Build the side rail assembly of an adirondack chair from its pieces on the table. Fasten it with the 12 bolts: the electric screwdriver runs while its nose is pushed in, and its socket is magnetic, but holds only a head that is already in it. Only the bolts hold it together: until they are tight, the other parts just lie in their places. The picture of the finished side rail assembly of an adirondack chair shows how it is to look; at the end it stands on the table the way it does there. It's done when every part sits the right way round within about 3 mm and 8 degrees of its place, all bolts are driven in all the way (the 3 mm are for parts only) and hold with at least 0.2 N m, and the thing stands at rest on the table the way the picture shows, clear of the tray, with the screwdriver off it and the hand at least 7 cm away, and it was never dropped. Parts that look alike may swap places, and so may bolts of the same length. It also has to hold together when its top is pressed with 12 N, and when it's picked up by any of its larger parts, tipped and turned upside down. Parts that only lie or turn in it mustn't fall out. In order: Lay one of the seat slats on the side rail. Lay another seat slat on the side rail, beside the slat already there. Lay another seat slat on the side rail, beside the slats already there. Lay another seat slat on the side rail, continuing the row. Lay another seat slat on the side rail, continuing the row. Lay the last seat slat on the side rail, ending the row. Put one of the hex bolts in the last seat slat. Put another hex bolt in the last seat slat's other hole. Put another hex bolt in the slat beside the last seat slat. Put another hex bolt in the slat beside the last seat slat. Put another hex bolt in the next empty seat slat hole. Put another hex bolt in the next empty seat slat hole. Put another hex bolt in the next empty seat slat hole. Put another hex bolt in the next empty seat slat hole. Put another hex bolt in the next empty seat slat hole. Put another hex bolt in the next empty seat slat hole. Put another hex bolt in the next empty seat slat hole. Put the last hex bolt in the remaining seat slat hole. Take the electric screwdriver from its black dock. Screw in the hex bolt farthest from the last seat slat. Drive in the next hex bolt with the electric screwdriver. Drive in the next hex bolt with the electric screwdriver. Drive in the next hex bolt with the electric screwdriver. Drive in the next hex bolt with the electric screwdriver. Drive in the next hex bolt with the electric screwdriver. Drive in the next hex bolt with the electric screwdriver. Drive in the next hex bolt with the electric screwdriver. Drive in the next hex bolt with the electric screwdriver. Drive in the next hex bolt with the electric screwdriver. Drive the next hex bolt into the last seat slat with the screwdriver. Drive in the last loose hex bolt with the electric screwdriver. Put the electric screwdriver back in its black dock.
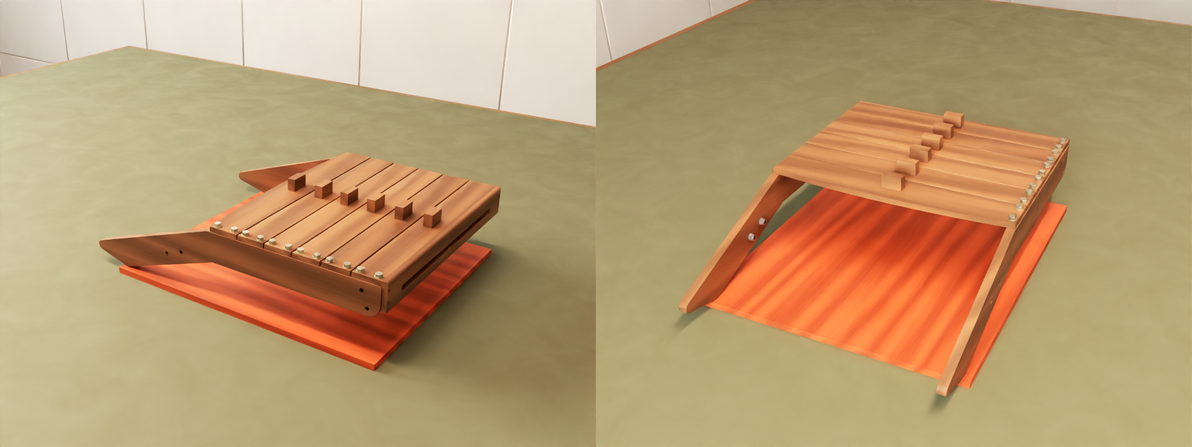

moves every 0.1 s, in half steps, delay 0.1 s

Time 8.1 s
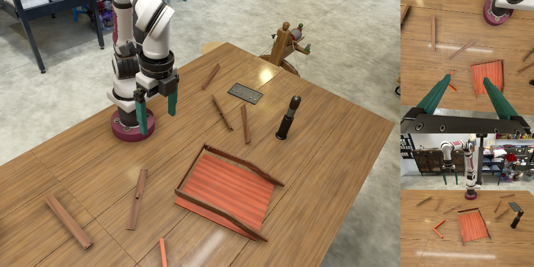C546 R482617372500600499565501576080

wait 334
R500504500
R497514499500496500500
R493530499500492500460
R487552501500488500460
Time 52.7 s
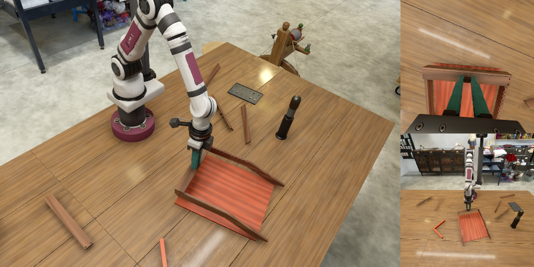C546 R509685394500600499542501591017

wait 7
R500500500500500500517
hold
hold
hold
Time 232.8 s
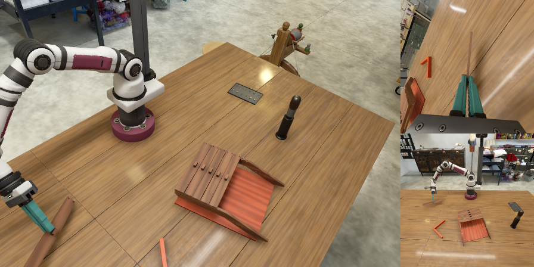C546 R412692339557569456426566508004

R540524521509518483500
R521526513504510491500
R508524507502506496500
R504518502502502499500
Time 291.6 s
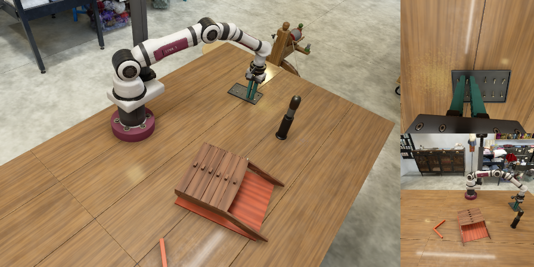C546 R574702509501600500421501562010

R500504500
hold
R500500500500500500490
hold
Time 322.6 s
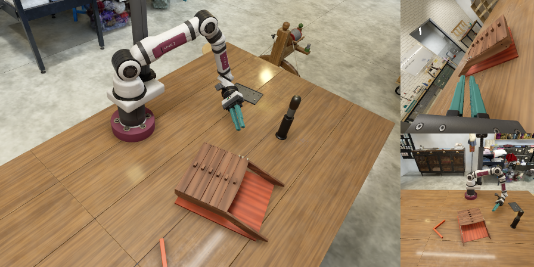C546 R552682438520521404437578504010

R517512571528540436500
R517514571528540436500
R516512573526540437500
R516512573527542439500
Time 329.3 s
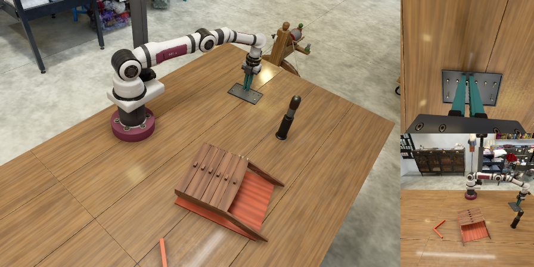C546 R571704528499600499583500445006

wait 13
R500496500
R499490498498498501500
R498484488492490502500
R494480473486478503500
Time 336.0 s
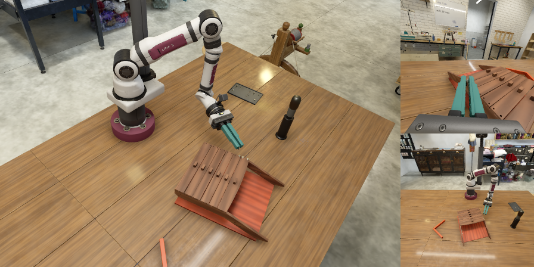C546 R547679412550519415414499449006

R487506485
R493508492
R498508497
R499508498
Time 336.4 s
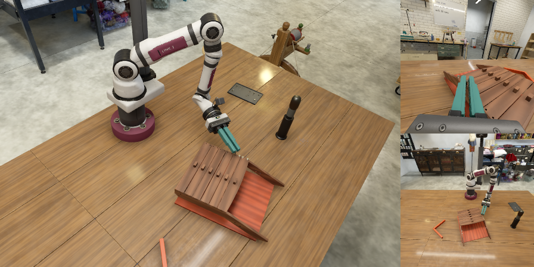C546 R544681409549519415414498450006

R500508500
R500506500
R500506500
R500506500
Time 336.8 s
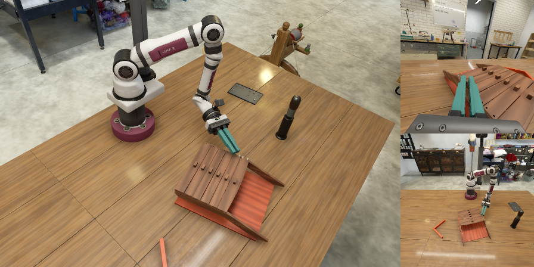C546 R544682408549519415414498450006

hold
hold
hold
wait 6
R502504499
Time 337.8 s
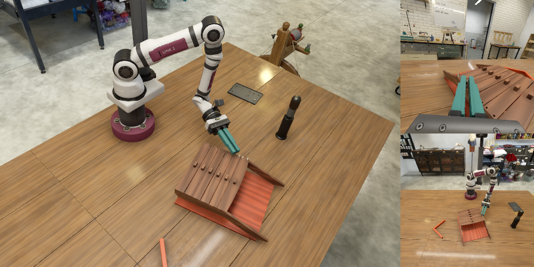C546 R544682409549518415414499450006

R502500499
R502500499501500502500
hold
R500502500
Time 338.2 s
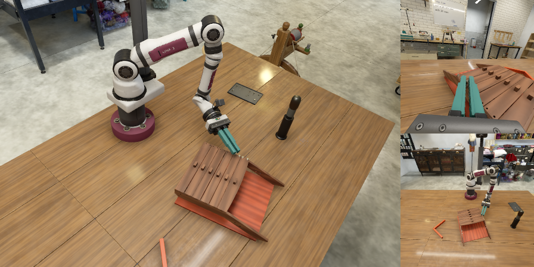C546 R545682408549519415414498450006

R500504500
R501504502
hold
hold
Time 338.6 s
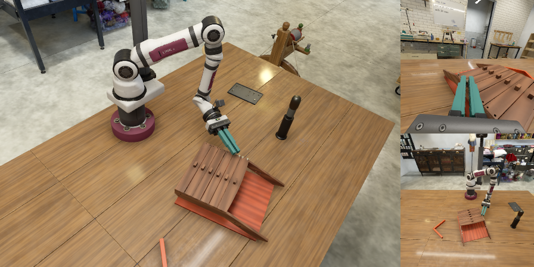C546 R545683409549519415414498450006

hold
hold
hold
hold
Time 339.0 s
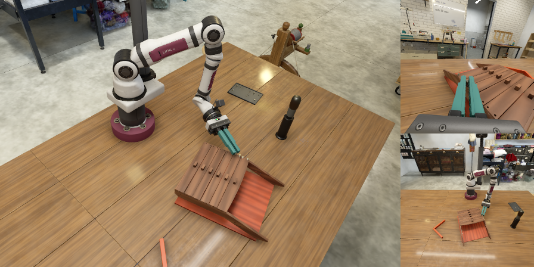C546 R545683409549519415414498450006

hold
hold
R499502498
hold
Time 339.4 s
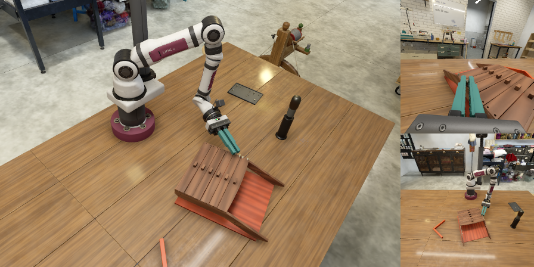C546 R545683409549519415414498450006

R500504500
R500504500
R500504500
R500504500
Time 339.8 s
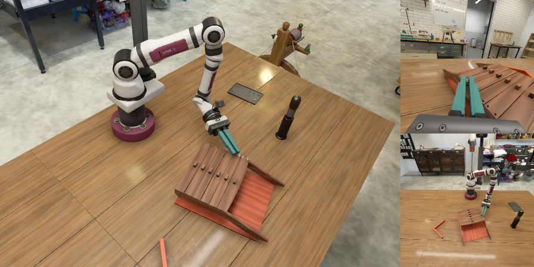C546 R545684408549519415414498450006

hold
hold
hold
hold
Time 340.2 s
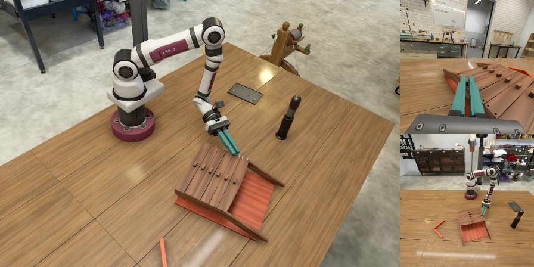C546 R545684408549518415414498450006

hold
hold
hold
R500500500500500500514
R500500500500500500504
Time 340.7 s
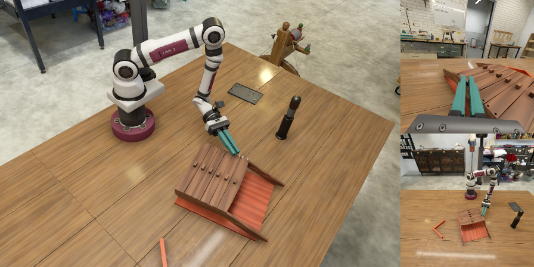C546 R545684408549518415414498450006

hold
hold
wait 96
R498498504
R495494507
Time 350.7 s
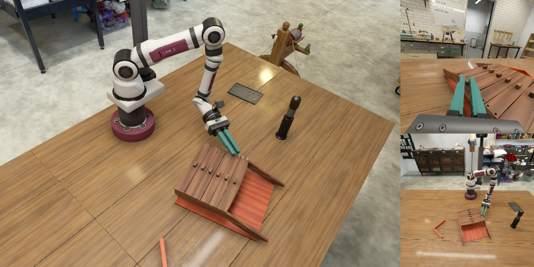C546 R545684408549518415414498450010

R495488516502502496500
R495484528505506488500
R499484542511514475500
R504490555518522462500
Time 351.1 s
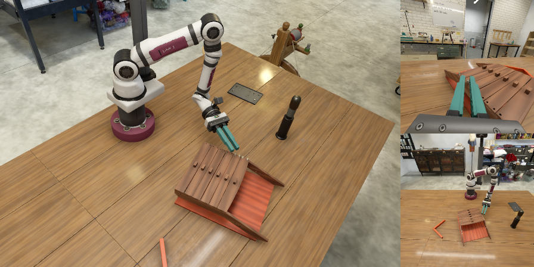C546 R544682411549519415413501451010

R508498567522530450500
R512506574526536440500
R515510574528538436500
R516512576527538434500
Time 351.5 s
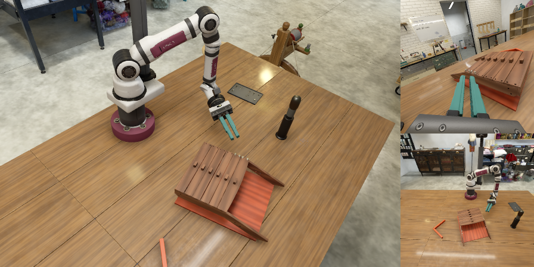C546 R545680424538517409411534469010

R513514575527538434500
R513514575529538433500
R515512574530538435500
R515512574528538436500
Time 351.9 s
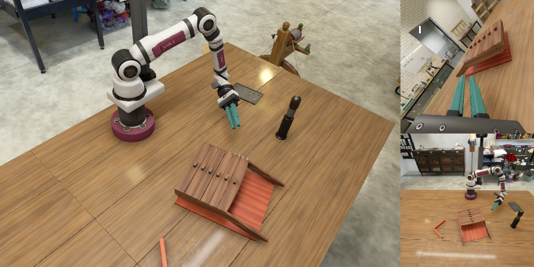C546 R548683442518523404440580508010

R515512574526540437500
R515512572526540437500
R515512572528542436500
R515512572529544438500
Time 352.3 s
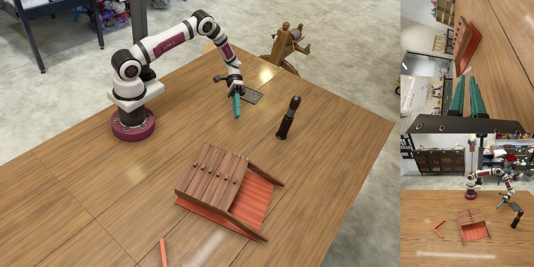C546 R551685458504536407489593536010

R515512574528546440500
R516512576529548442500
R517512575529550442500
R517514575531552446500
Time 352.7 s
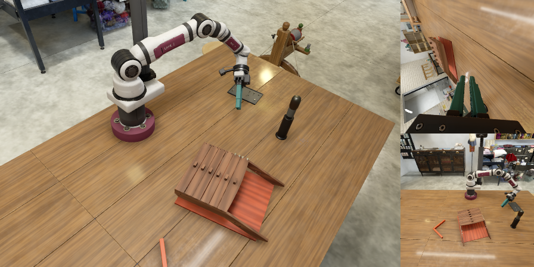C546 R553687474494555417544576548010

R516514576532554447500
R516514576531554450500
R517514578533556453500
R518512580535560457500
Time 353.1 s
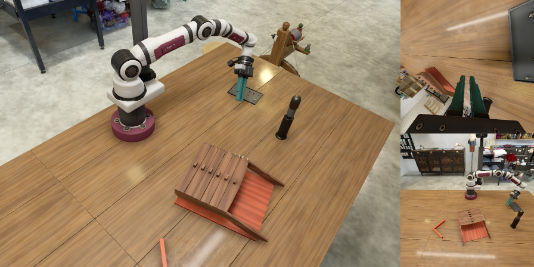C546 R556690488490573432581546538010

R518512580537562460500
R518514580539562464500
R518514580542562469500
R519512579543564474500
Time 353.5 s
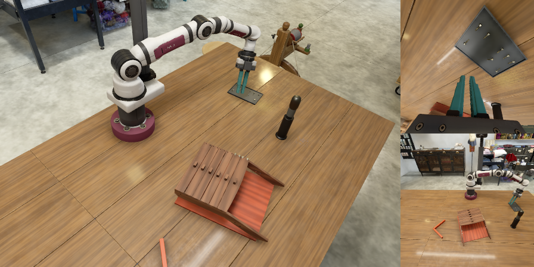C546 R559693508492592461600508498010

R517510571539560480500
R517508562537550484500
R512506546528536489500
R508504530519524494500
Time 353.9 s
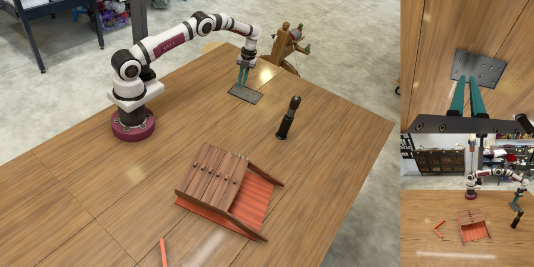C546 R562696523496599491591499458010

R505502513510512497500
R502502503503504498500
hold
hold
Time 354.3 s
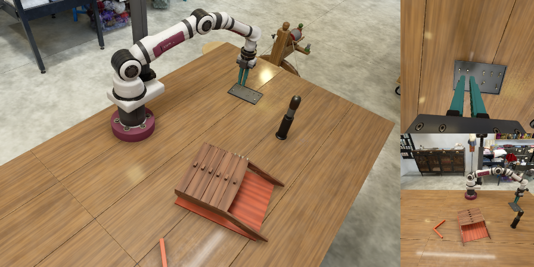C546 R563696527499600499585501448010

R502498499
hold
hold
hold
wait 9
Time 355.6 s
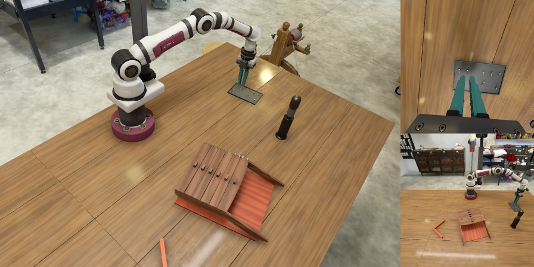C546 R563696527499600499585500448010

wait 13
R501504502
R504508507
R507516512
R510524517
R510528517
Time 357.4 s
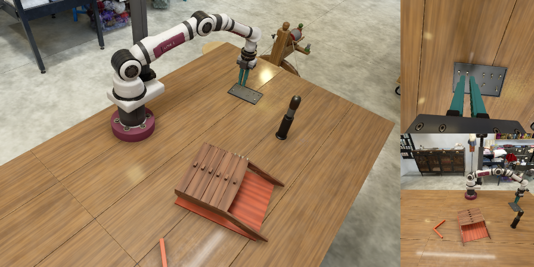C546 R564698529499600499585500448010

R507526512
R506520506
R503512501
hold
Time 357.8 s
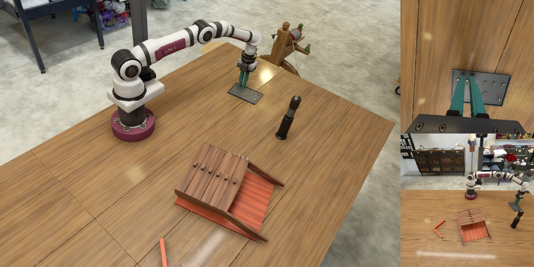C546 R565703531499600499585501448010

hold
R501500502
hold
R500500500500500500490
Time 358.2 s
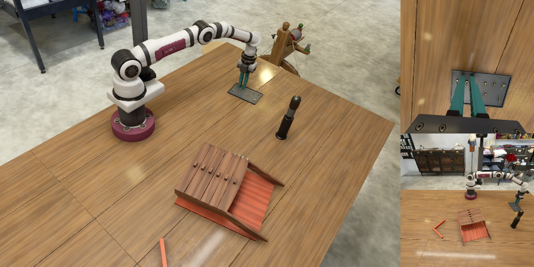C546 R566704531499600499585500448010

hold
hold
hold
hold
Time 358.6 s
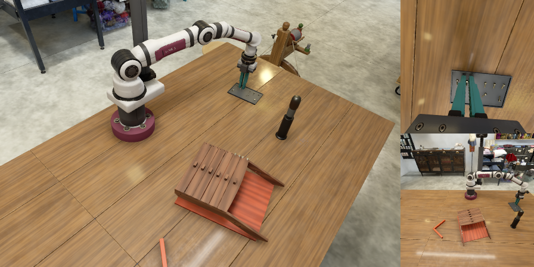C546 R566704531499600499585500448006

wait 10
R500498500
R499494498500498500500
R498486492496492500500
R497480479489484504500
R494478462479472507500
